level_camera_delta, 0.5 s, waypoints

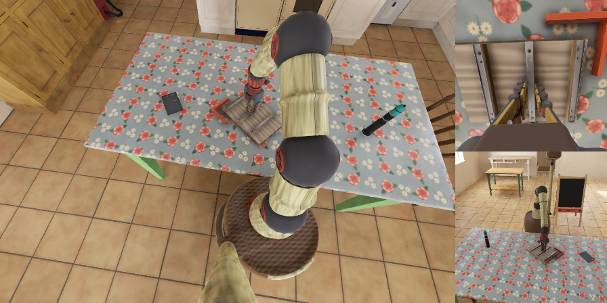R 129 823 618, 0 100 1, -66 0 75, 16. Base. Camera 1623, 0 91 40, 100 0 0

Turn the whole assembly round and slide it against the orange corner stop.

R476502498500499501484 B500500500
